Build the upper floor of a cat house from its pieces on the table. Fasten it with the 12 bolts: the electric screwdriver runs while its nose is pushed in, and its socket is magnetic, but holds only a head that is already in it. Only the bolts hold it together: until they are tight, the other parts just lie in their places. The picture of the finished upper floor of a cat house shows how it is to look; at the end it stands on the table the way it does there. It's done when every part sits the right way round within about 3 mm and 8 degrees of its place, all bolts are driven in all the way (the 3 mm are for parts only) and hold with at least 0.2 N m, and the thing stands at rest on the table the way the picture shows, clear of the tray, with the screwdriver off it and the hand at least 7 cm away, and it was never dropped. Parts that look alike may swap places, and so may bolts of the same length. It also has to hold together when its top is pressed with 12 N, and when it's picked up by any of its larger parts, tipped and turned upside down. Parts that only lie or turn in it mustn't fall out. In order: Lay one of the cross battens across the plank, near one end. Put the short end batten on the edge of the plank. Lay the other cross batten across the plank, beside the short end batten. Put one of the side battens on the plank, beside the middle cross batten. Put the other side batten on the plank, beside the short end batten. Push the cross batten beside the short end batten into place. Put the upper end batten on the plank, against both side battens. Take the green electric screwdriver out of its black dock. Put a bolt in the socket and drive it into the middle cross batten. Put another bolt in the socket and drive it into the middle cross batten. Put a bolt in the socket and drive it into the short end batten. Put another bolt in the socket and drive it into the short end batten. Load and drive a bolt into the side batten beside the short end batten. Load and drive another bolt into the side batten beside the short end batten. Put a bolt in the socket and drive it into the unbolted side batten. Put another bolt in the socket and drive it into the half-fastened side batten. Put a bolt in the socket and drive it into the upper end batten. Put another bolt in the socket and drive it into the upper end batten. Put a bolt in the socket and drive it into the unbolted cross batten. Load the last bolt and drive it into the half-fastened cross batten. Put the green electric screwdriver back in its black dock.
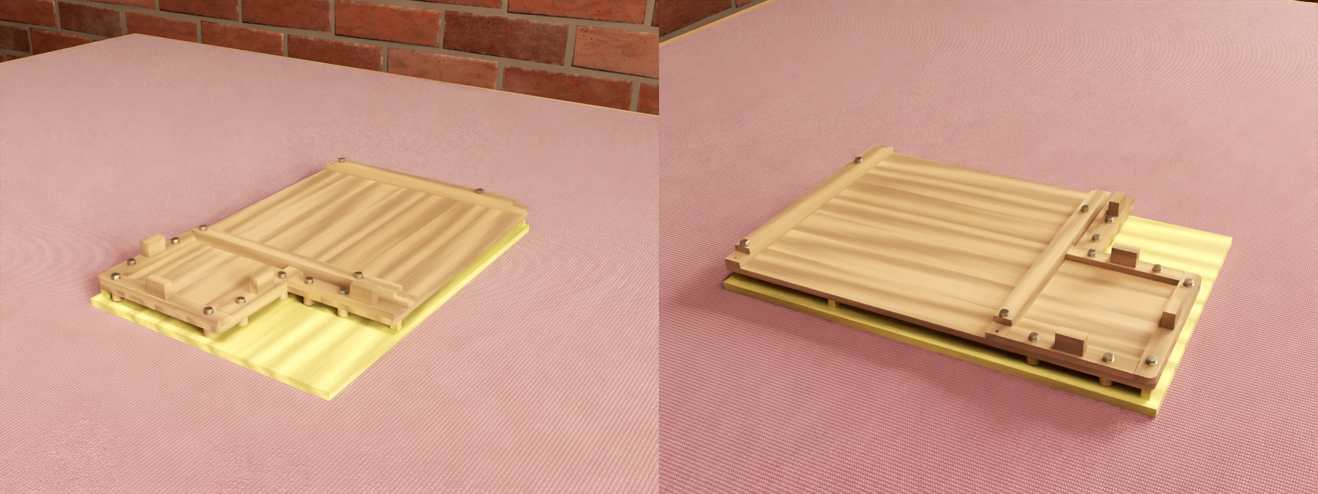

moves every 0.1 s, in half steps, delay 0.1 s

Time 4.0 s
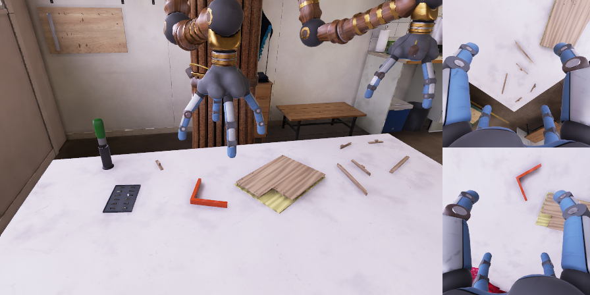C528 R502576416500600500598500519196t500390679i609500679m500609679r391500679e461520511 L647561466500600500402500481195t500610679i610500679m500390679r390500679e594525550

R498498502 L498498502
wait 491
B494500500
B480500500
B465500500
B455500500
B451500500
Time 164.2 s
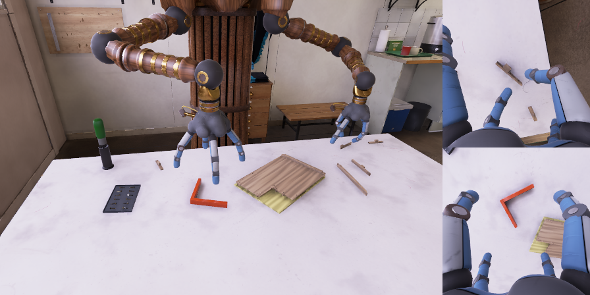C528 R492614440501600500598499520196t500390679i609500679m500609679r391500679e402533493 L661644549500600500442500581043t500537679i646500657m500473680r354500657e668552651

Lt500498499i500500501m500506498r501500501
Lt500495497i495500504m500513494r505500505
Lt500490494i493500506m500520490r507500506
Lt500486493i490500508m500520488r508500506
Lt500491496i494500505m500512493r508500506
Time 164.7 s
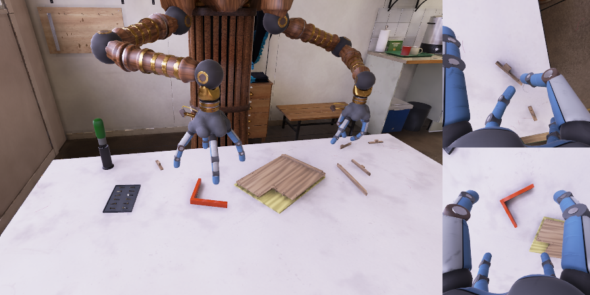C528 R492614440501600500598499520196t500390679i609500679m500609679r391500679e402533493 L661644549500600500442500581016t500523675i639500663m500487674r358500661e668551651

Li496500503m500504497r508500506
Li498500502m500501500r508500505
Li497500502m500500501r508500505
Lt500508507i510500492m500479512r486500489
Lm500479511r485500489
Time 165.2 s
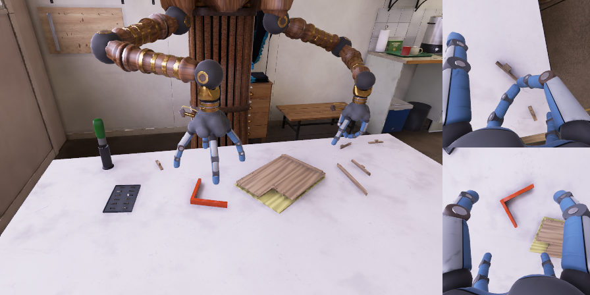C528 R492614440500600500598499520196t500390679i609500679m500609679r391500679e402533493 L661644549500600500442500581000t500515672i631500669m500498668r370500669e668551650

Li512500491r486500490
Lt500503502
Lt500501500i505500496m500498501
Li505500495
Lt500499499r499500499
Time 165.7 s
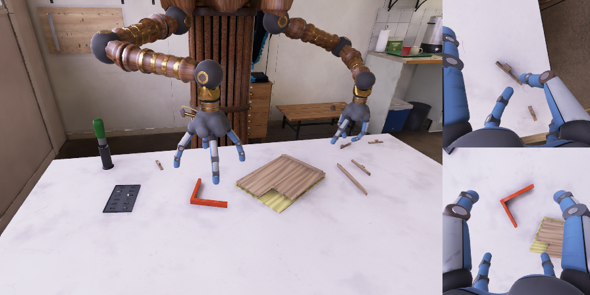C528 R492614440501600500598499520196t500390679i609500679m500609679r391500679e402533493 L661644549500600500442500581026t500523680i642500661m500477679r355500658e668551650

Li504500497
Li503500497
Li504500496
Li502500498
Li501500499
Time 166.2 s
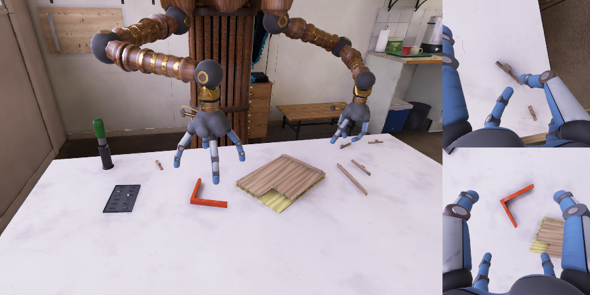C528 R492614440501600500598499520196t500390679i609500679m500609679r391500679e402533493 L661644549500600500442500581026t500522679i645500658m500477679r355500659e668551650

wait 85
L498500500
L498504500
L498510498500502500500
L498514496
L498518496
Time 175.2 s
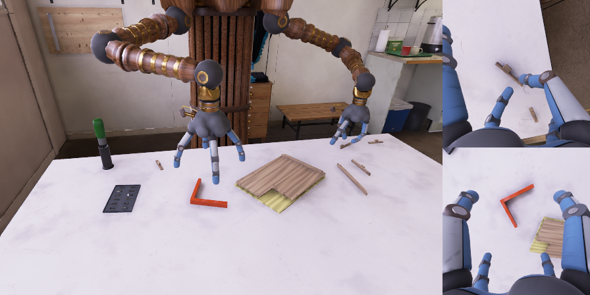C528 R492614440501600500598499520196t500390679i609500679m500609679r391500679e402533493 L661645548500600500442500582026t500522679i646500657m500477679r355500659e668552650

L500518498
L498516500
L496512502
L496506502
L498504500
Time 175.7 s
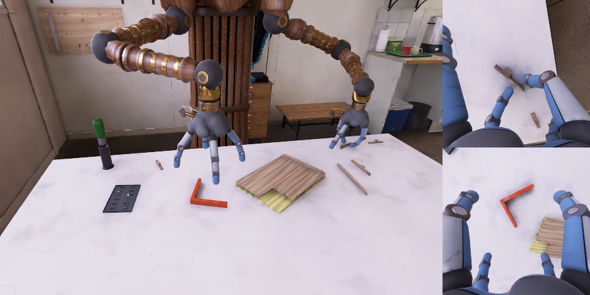C528 R492614440501600500598499520196t500390679i609500679m500609679r391500679e402533493 L661650548500600500442500582026t500522679i646500657m500477679r355500659e668555649

L498502500
hold
Lm500501500
Lt500496500m500505500
hold
Lt500496500m500506499
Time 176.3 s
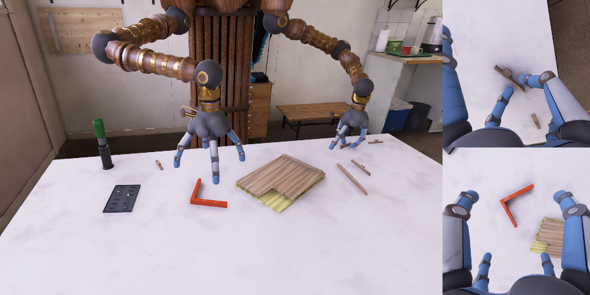C528 R492614440501600500598499520196t500390679i609500679m500609679r391500679e402533493 L661651548500600500442500582021t500520679i646500657m500479679r355500659e668556649

Lt500496500m500506499
Lt500496500m500505500
Lt500495500m500504500
Lt500495500m500505500
Lt500495500m500505500
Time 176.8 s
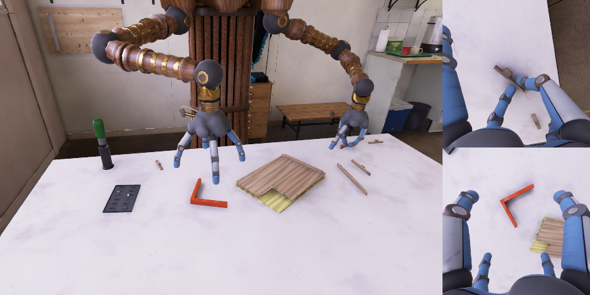C528 R492614440501600500598499520196t500390679i609500679m500609679r391500679e402533493 L661651548500600500442500582007t500514679i646500657m500487679r355500659e668556649

Lt500495500m500505500
Lt500497500m500501500
Lt500496497i499500501m500507495r499500499
Lt500492494i494500505m500514491r503500502
Lt500488491i492500506m500521486r507500506
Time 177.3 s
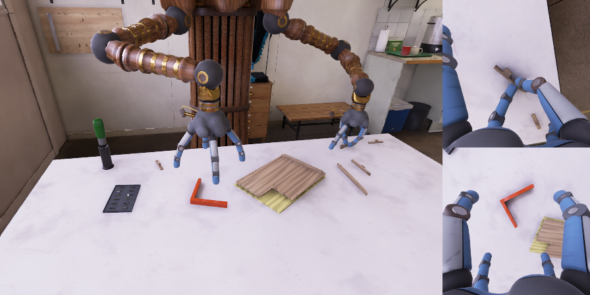C528 R492614440501600500598499520196t500390679i609500679m500609679r391500679e402533493 L661651548500600500442500582001t500510679i646500658m500489679r356500659e668556649

Li492500506m500519488r509500507
Lt500488493i492500506r507500505
Li492500505r506500504
Li492500505r507500504
Li492500505r507500504
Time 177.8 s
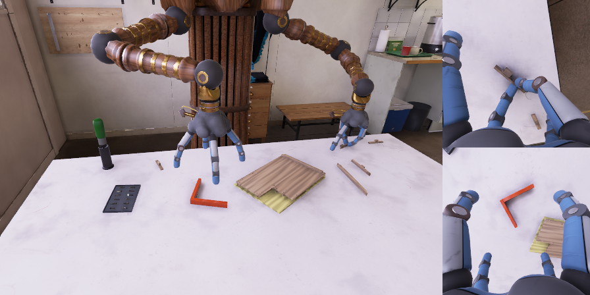C528 R492614440501600500598499520196t500390679i609500679m500609679r391500679e402533493 L661651548500600500442500582000t500509678i632500667m500491678r368500669e668556649

Ri502500499r498500499 Li493500504r507500504
Ri512500495r488500495 Li493500504r508500504
Ri521500490r479500490 Li493500504
Ri525500486r475500486 Lr506500503
Ri518500489r482500489 Li494500503r505500502
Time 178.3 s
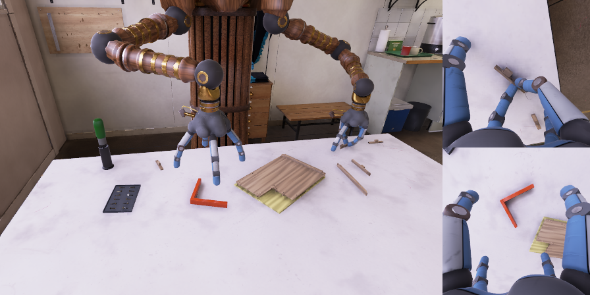C528 R492614440501600500598499520196t500390679i625500672m500609679r375500672e402533493 L661651548500600500442500582000t500509678i622500674m500491678r380500675e668556649

Ri514500490r486500490 Li495500503
Ri510500492r490500492 Lm500518489r503500501
Ri507500494r493500494
hold
Li499500500
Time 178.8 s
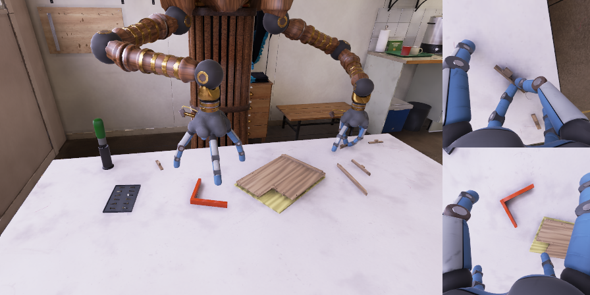C528 R492614440501600500598499520196t500390679i645500658m500609679r355500658e402533493 L661651548500600500442500582000t500509678i616500677m500491678r385500677e668556649

hold
Ri501500500r499500500
hold
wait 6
R498498502t500504500m500497500
R505492508502500496500t500509500m500491500 L496492500
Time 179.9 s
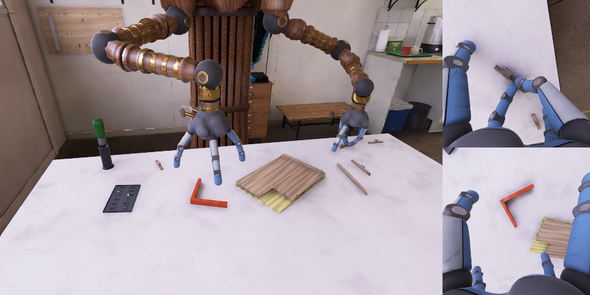C528 R492614440501600500598499520196t500391679i646500657m500609679r354500657e402533493 L661651548500600500442500582000t500509678i615500677m500491678r385500677e668556649

R514484515503500488500t500512500m500488500 L494482501
R523474524505500473500t500510500m500489500 L487470495
R532462535510500463500t500507500m500489500 L479460488e512482483
R541454544511500456500t500505500m500489500 L464452482
R548452551511500451500t500505500m500489500e458558539 L451448475500498500500
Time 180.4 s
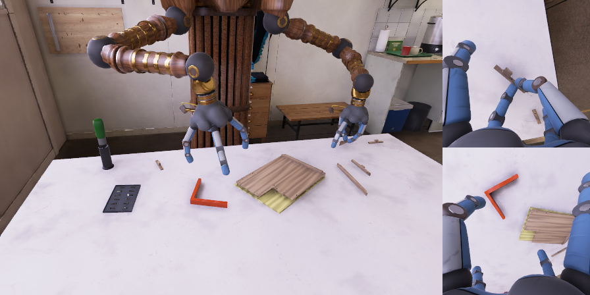C528 R500607446522597505595477519167t500406679i646500657m500592679r354500657e396538497 L658644545500600500442500582000t500509678i615500677m500491678r385500677e669553648

R553450557512500446500t500506500m500489500 L434448465498494504500
R552450555512500446500t500507500m500489500 L421450459499490508500
R551464547509502453500t500508500m500489500 L415462457497484512500e504520447
R550482535506502463500t500508500m500489500 L413474457496478515500
R545502525505500475500t500508500m500489500e514552517 L411478458496474519500
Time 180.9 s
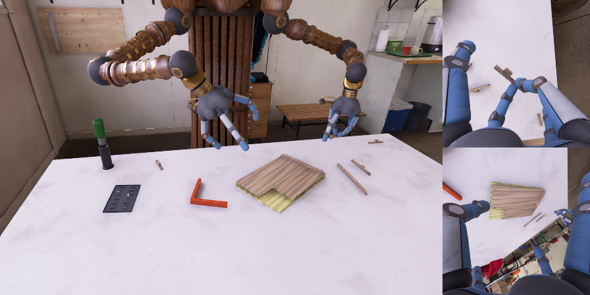C528 R516595460562577513576437514139t500417679i646500657m500575679r354500657e388557509 L637631535494600498434498575000t500509678i615500677m500491678r385500677e671554637

R542518517504498485500t500508500m500488500 L411478456496474519500
R538526512t500508500m500488500 L413478455498474518500
R529528509t500508500m500488500 L412478453498474520500e486538447
R519520506500502498500t500510500m500487500 L417478455498476520500
R511510505t500511500m500487500 L421478457500478518500
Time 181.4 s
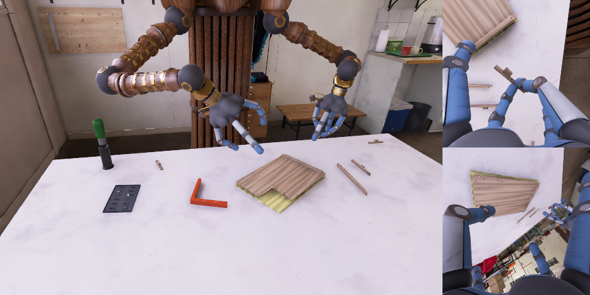C528 R527600463569571515570430513108t500430679i646500657m500557679r354500657e392567510 L612625521477597492418486556000t500509678i615500677m500491678r385500677e668565624

R502504504t500512500m500487500 L419480457502478520500
Rt500512500m500487500 L418480453502476520500e479536442
Rt500513500m500487500 L416480453504476522500
Rt500513499m500487499 L415480455504476522500
Rt500513499m500486499 L412480453506476521500e471532439
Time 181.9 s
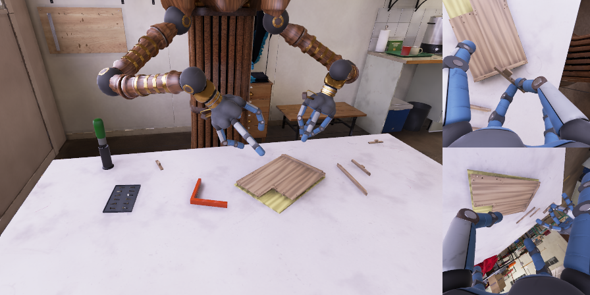C528 R528601464569571515569429513073t500447679i646500657m500540680r354500657e393568511 L591620509463592489413469538000t500509678i615500677m500491678r385500677e663575608

Rt500513500m500487500 L408480452506478521500
Rt500511500m500495500 L410482454508480521500
Rt500511500m500495499 L415482455509478523500e464528444
Rt500512500m500497500 L416480455511478523500
Rt500501500m500497499 L417478457510480521500
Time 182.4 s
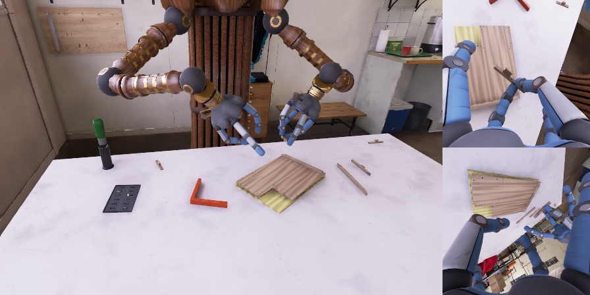C528 R528601463569571515569429513036t500469679i646500657m500524679r354500657e393568511 L564615494446583488416447512000t500509678i615500677m500491678r385500677e654583591

Rt500507496i498500502m500486494r502500502 L419476457510482521500
Rt500516491i494500505m500474485r506500505 L423476458512484521500e464514444
Rt500525486i492500507m500466476r508500507 L427480460512484519500
Rt500519488i492500506m500474480r508500506 L436482465510486517500
Rt500509494i492500506m500488491r508500506 L453488477505490511500
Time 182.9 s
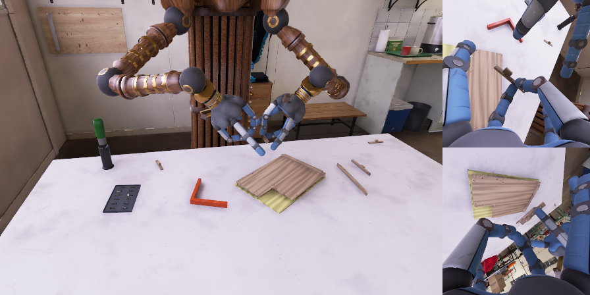C528 R528601463569571515569429513000t500487671i640500663m500500666r360500663e393568511 L542609482434574489427433491000t500509678i615500677m500491678r385500677e643588575

Rt500506496i492500506m500493495r508500506 L474494487503494508500
Rt500505498i492500505m500496498r508500505 L491496495
Rt500491507i511500491m500523513r489500491
Ri515500488r485500488 L500498502
hold
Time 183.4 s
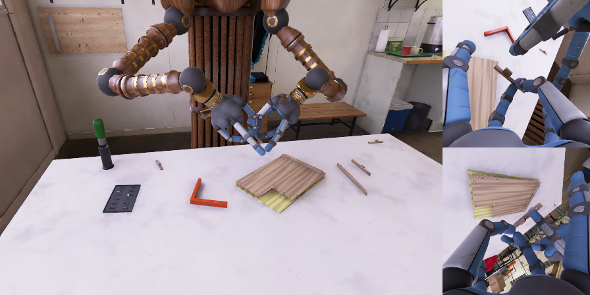C528 R527601464569571515569429513000t500485673i632500668m500503668r368500668e393568511 L536607479430571488430429486000t500509678i615500677m500491678r385500677e639590571

hold
hold
hold
hold
hold
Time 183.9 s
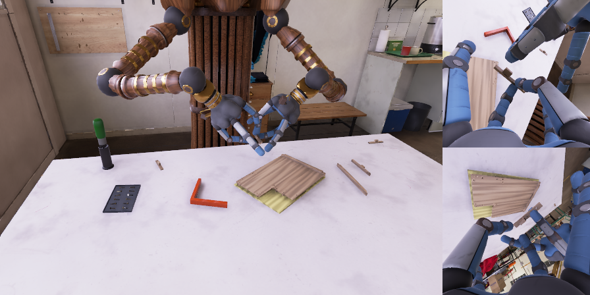C528 R527601463569571515569429513025t500477679i646500658m500522678r354500658e393568511 L536607479430571488431429486000t500509678i615500677m500491678r385500677e639590571

hold
hold
hold
hold
hold
hold
hold
hold
hold
hold
hold
hold
hold
hold
hold
hold
hold
hold
hold
hold
hold
hold
hold
hold
hold
hold
hold
hold
hold
hold
hold
hold
hold
hold
Lm500517489
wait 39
R500500504
R503502508
R504502514500502500500
R506504521
R509506523500502498500e499508506
